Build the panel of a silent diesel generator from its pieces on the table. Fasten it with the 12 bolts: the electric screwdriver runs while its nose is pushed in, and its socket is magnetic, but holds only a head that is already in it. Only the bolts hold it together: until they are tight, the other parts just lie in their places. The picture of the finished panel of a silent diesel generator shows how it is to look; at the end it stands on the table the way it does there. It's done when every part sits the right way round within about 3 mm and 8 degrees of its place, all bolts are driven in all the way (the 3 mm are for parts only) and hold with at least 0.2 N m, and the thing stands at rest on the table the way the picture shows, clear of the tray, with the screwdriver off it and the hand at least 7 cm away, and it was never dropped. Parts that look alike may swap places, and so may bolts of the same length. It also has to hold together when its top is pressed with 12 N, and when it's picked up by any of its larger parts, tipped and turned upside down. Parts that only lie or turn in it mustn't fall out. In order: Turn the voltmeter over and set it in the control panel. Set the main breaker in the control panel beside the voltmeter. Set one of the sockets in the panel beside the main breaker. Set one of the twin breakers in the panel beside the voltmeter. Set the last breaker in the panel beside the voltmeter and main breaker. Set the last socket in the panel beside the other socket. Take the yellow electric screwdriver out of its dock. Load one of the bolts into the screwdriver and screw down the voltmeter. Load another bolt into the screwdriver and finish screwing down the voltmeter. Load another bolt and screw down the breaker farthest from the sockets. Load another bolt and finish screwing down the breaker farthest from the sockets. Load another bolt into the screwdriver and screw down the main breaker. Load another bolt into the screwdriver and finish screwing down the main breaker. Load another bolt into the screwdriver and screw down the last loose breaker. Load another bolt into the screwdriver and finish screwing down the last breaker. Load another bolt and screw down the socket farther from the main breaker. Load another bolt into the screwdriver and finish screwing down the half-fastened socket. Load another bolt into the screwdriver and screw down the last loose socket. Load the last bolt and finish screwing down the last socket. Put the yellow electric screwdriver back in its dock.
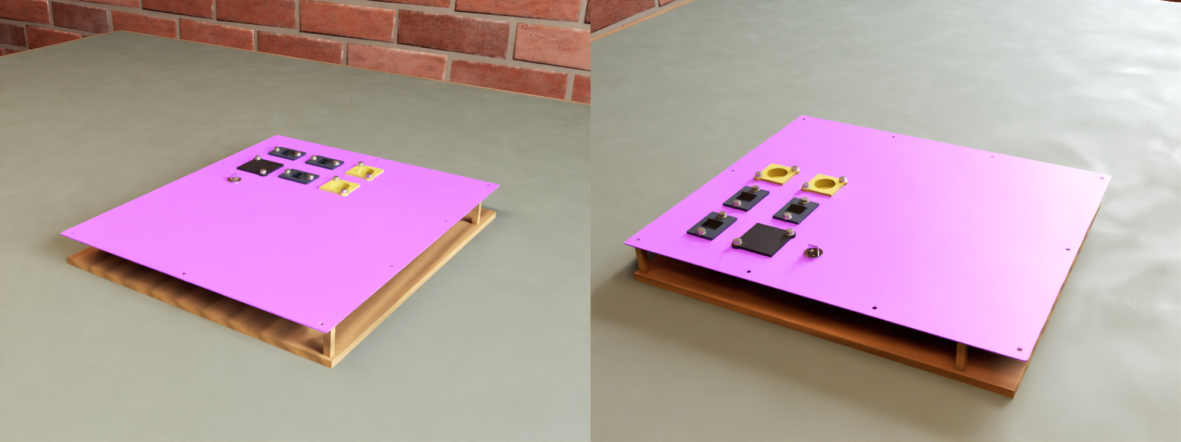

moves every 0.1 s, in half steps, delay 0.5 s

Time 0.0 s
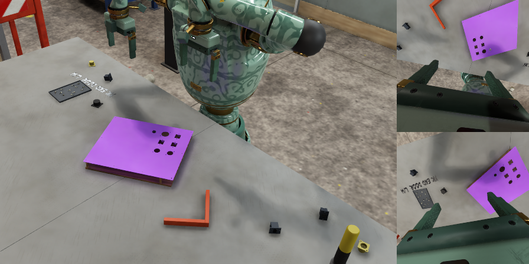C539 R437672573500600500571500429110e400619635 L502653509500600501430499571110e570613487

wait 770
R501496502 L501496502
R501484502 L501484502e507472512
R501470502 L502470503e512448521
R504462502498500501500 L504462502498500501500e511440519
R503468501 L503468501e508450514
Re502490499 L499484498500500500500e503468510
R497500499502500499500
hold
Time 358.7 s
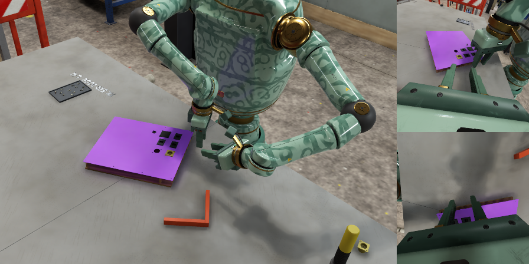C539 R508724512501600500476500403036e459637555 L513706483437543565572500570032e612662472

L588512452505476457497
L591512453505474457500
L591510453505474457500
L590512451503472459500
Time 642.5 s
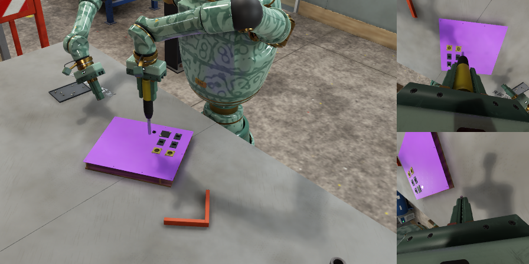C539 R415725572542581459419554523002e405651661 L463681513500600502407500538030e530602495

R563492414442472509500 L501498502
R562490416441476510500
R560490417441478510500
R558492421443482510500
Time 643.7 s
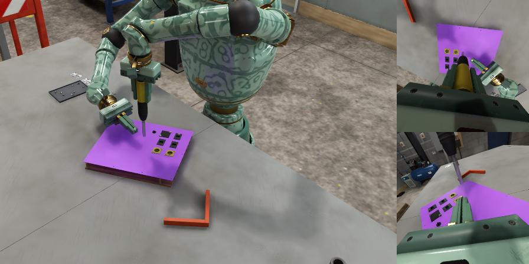C539 R453721520569523431429503430002e420687628 L460681511500600501407499538030e528605494

hold
hold
hold
hold
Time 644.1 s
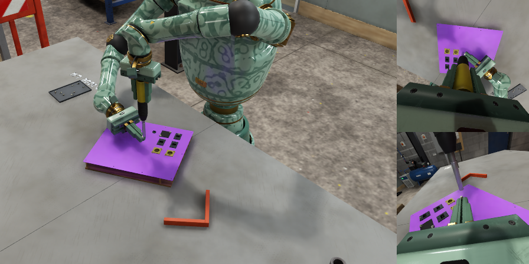C539 R459723513569521430429500430002e425691621 L460681511500600501407499538030e528605494

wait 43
L498500504
L497502507
L496504509
L498504508
L500504507
L500506504
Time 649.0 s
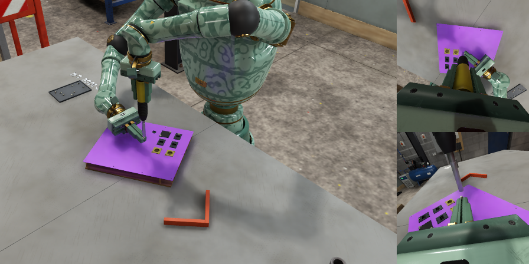C539 R460723512568521430429500430002e426691620 L460681511500600501407499538030e528605494

L501506502
L500504500
L501496502
hold
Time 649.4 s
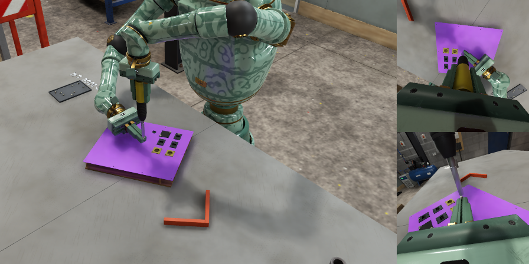C539 R460723512568521430429500430002e426691620 L459682512500600501407499538030e527605495

hold
hold
L500498500
hold
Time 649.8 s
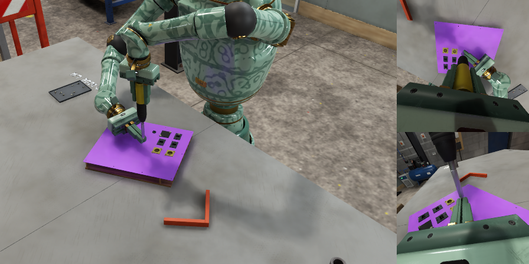C539 R460723512568521430429500430002e426691620 L459683512500600502407499538030e526606494

hold
hold
hold
hold
hold
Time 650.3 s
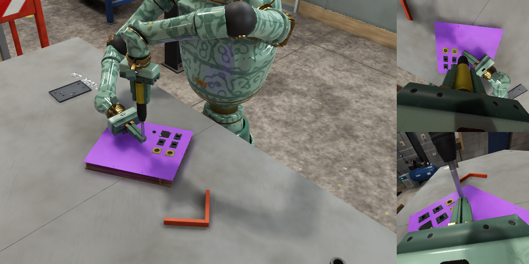C539 R460723512568521430429500430002e426691620 L459683512500600501407499538030e526606494

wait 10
L503498501
L504498502
L504500502
L504498502
L501498502502500499500
L499498503
L499500503
hold
hold
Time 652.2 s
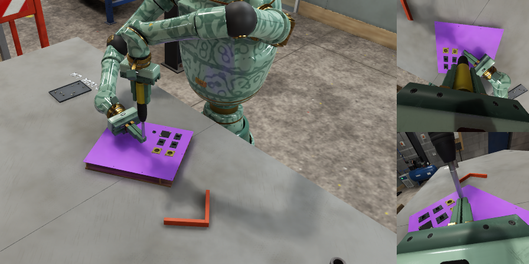C539 R460723512568521430429500430002e426691620 L459683512500600501407499538030e526606494

L503498501
L503498501500514500500
L501500502500530500500
L501500502502536499500
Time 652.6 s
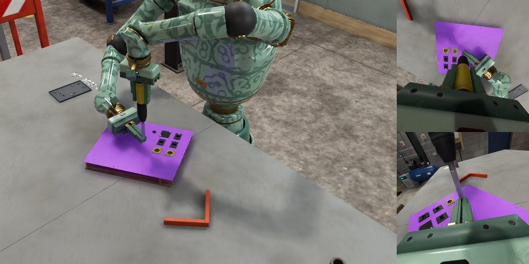C539 R460723512569521430429500430002e426691620 L459683513500600501407500538030e526606495

L501498502502538499500
L503498501502538499500
L503498501502538499500
L503498501500538500500
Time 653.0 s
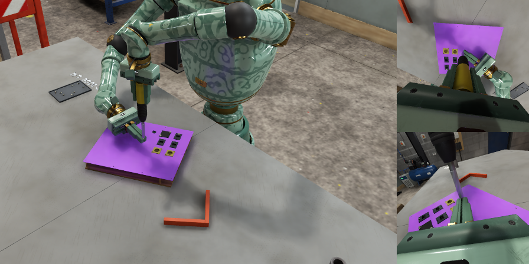C539 R460723512568521430429500430002e426691620 L459683513500600501411500545030e526606494

L501498502500538500500
L501498502502538499500
L501500502502538499500
L503500501500538500500
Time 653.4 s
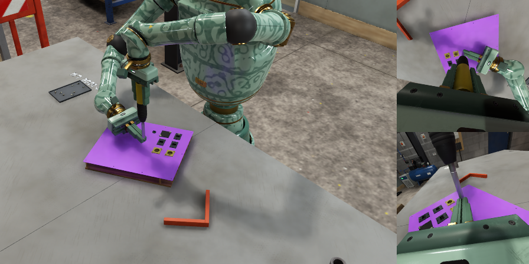C539 R460723512569521430429500430001e426691620 L459684513501600501427499568030e527610492

L503498501500538500500
L503498501500538500500
L501498502500538500500
L501500502500538500500
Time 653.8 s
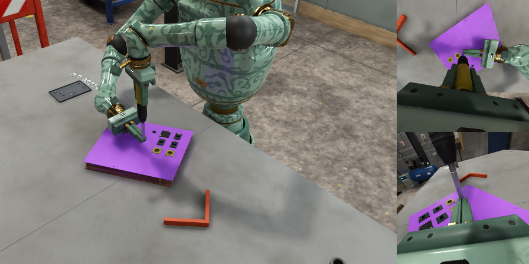C539 R460723512568521430429500430001e426691620 L459684513501600501450499587030e527613491

L501500502499536498500
L501498502502524499500
L501498502500510500500
L501498502500502500500
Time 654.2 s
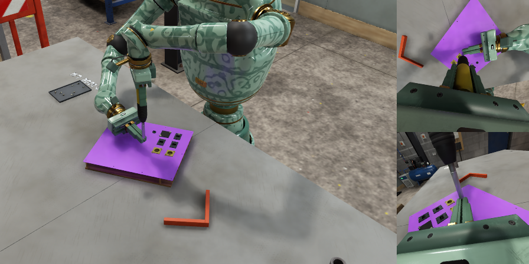C539 R460723512568521430429500430002e426691620 L460684513501600501473499596030e527616490

hold
Le500518496
hold
hold
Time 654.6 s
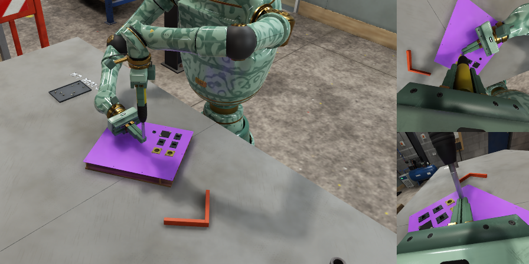C539 R460723512568521430429500430001e426691620 L460684513502600501498499600030e527619489

hold
hold
hold
hold
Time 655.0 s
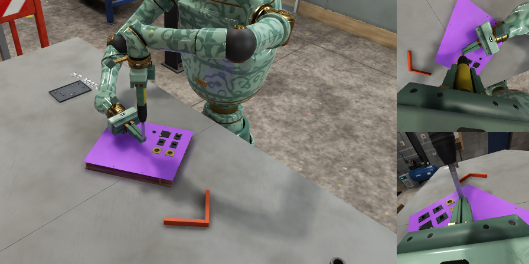C539 R460723512568521430429500430002e426691620 L460684513501600500499500600030e527620488

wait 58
R501500502500500500514
R501500502500500500508
hold
hold
hold
hold
hold
hold
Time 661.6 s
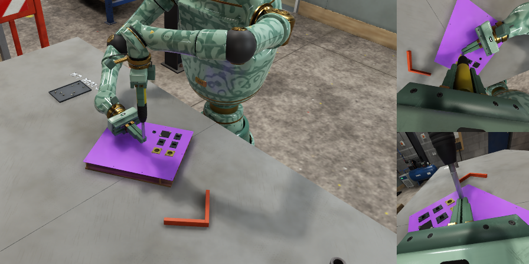C539 R460723512568521430429500430002e426691620 L460684513502600501499499600030e527621488

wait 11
R498498504
R492496510
R478492522
R464488538502500499500
R455488553507502500500 L504494502
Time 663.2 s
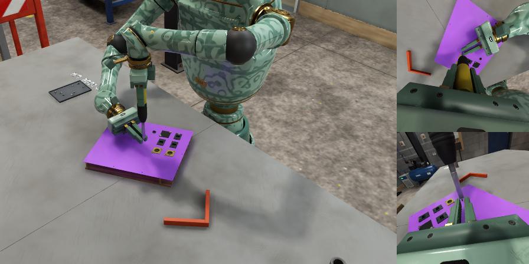C539 R460723512568521430429500430009e426691620 L460684513502600501499499600030e527621488

R451490566516502500500 L505488504
R448494577528504500500 L516488511
R446502581538508498500 L534494522
R447506583546512498500 L548498530
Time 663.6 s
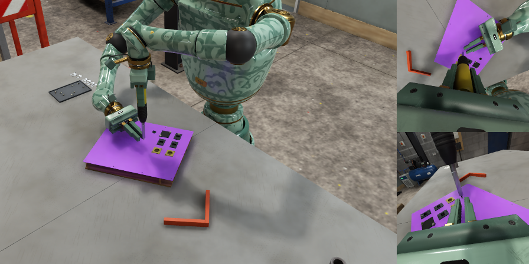C539 R456722515568521430428500430009e425690622 L460684513502600501499499600030e527621488

R448506585548514499500 L554498533
R447506587548516499500 L557498536
R447506587547518500500 L558498538
R447508587548520502500 L558498538
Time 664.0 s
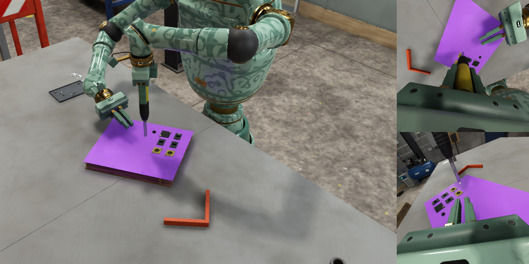C539 R445721530566532432426511434009e417684635 L462683515501600501499499600030e528620488

R447508587546522503500 L554500535
R445508587544526504500 L545508532
R443508588545526506500 L530518524
R442508590544528507500 L517526513
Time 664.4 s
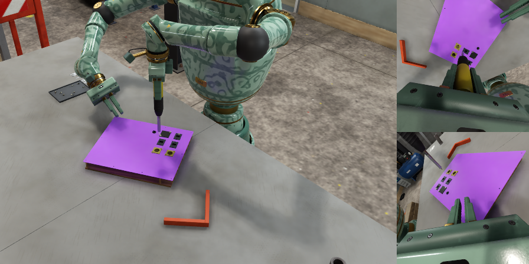C539 R433722549559554440419533451009e409670648 L474683522501600501499499600030e535617485

R446508588542530508500 L509534504
R446506588540532509500 L505534501
R445504587539532511500 L501524502
R445504587536532513500 L498512501
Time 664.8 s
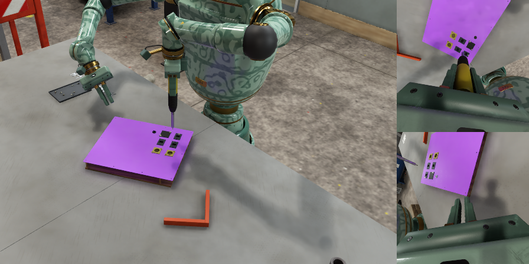C539 R421724567547574452412543479009e406658659 L484684529501600500499500600030e540616484

R444504585534534514500
R442504586535536516500
R442504586534536517500
R446504581530534519500
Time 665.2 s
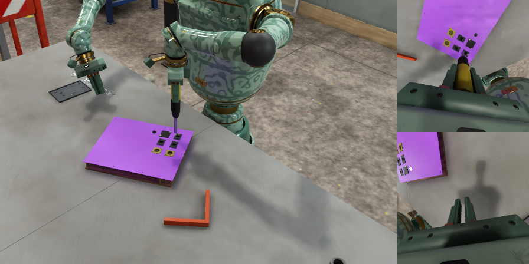C539 R409725586533588467409539513009e408651669 L486692530502600501499499600030e539620483

R453506577526532520500
R463512564521526515500 L503498501
R475524543513518511500
R487536524509510507500
